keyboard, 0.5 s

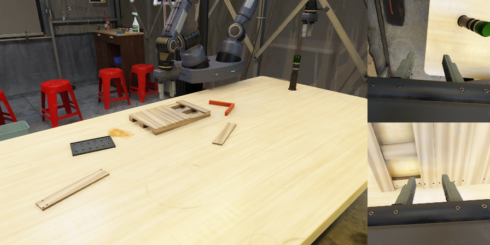R -78 382 1199, -1 100 0, -76 -1 -65, 48. L 743 172 1733, 0 100 1, -77 0 -64, 52. Base. Camera 477, 0 40 92, 100 0 0

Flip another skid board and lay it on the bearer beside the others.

R> d10 r61 s2 L> a16 r9 s68 q17 l1
